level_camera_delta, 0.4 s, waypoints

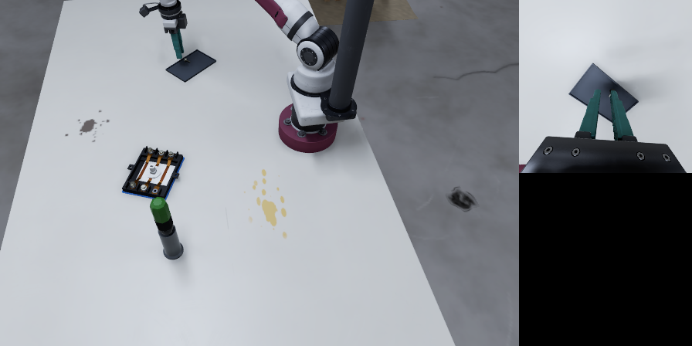R -260 845 1178, 4 100 2, 9 -2 100, 18. Camera 1661, 0 78 62, 100 -1 0

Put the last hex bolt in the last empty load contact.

R502514520498521506500
